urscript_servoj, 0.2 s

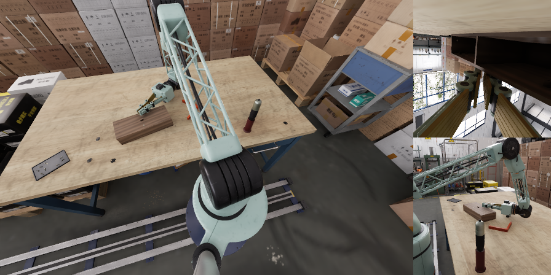R joints 39 65 95 53 102 18, 660 -170 80, 0 100 -1, -100 0 4, 6. Torso joints 9. Base. Camera 17 148 668, 29 -49 -82, -86 -51 0
servoj([0.6787, 1.1381, 1.6560, 0.9206, 1.7829, 0.3185])
rq_move(246)
set_torso([0.009])
set_base([0.000, 0.000, 0.0000])

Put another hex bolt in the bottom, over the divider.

rq_move(225)
